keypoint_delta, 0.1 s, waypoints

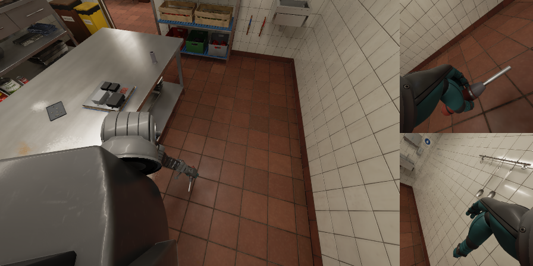R 444 370 -234, 43 87 25, 75 -50 43, 87, tips 15 -4 125, 21 98 125, 3 97 125, -13 98 122. L -68 1134 247, -8 100 3, -98 -9 15, 30, tips 15 -25 124, 24 -70 125, 6 -70 124, -10 -43 56. Base. Head 80 60. Camera 1475, 0 87 50, 100 0 0

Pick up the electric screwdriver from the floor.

R500501500498501498504497502t500500500m500500500r500500500 L536457503515501499486499504t501484496i499508498m500508497r500500500 B500500500 E499500
